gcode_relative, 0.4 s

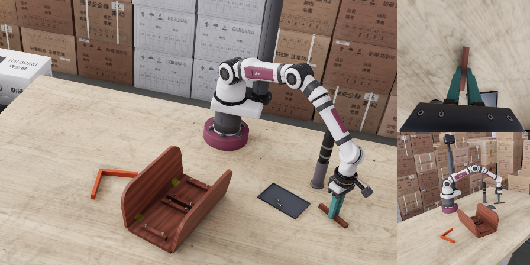R 307 419 19, 0 0 -100, 79 -62 0, 12. Camera 1606 226 1195, -79 -16 -59, -25 97 7

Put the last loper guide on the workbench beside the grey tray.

G91 G1 X-0.1 Y-0.1 Z-4.0 A0.0 B0.0 C0.0 S0.1
